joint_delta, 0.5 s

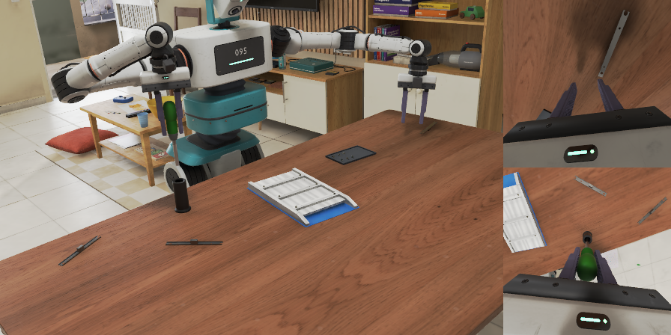R joints 110 88 -80 129 -69 113 -105, 285 -369 249, 0 0 -100, -50 -87 0, 35. L joints 54 77 -55 73 92 -88 -58, 429 550 63, 3 -16 -99, 79 61 -8, 52. Torso joints 305. Base. Camera 1553 -1097 722, -73 57 -39, 64 77 -7

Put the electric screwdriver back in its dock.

R501499501499501502501465 L593427465297375471143503 B500500500
